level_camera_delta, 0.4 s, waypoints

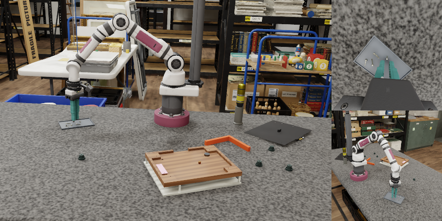R -400 579 1526, -3 100 1, 47 0 88, 11. Camera 608, 1 33 94, 100 -4 0

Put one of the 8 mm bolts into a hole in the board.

R497505500500504500500
